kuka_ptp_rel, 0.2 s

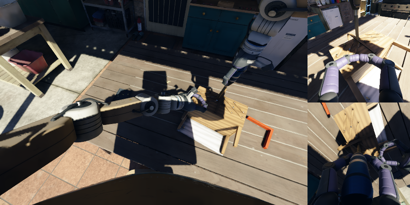R joints 116 26 -131 74 -68 30 16, 476 -325 286, -1 0 -100, -50 87 0, 22, tips 0 -20 145, 0 18 146. L joints 54 -12 -88 49 -8 0 144, 443 -239 189, 32 -87 -38, -94 -34 0, 0, tips 0 7 129, 0 -4 130. Torso joints 585. Base. Head 0 55. Camera 91 -3 683, 57 0 -82, 0 -100 0

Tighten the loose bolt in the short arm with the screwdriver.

R: PTP_REL {A1 -0.25, A2 0.29, A3 0.14, A4 0.48, A5 0.20, A6 -0.48, A7 0.27}
R: GRIP(7.5)
L: GRIP(0.5)
